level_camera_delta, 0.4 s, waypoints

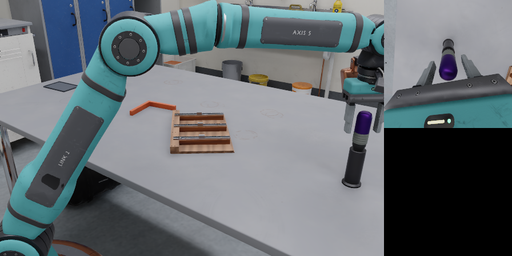R 418 365 818, 0 100 -1, -100 0 -2, 62. Base. Camera 526, 0 41 91, 100 1 0

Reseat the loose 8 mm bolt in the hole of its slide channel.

R493424504500500500500
